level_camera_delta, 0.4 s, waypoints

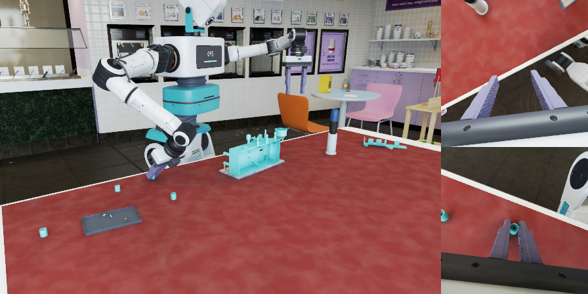R -254 444 1091, -54 71 45, 64 0 77, 16. L 359 203 1545, 0 100 0, -97 0 -25, 66. Base. Camera 462, 0 30 95, 100 1 0

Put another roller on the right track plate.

R505482501500501500484 L500500500 B500500500
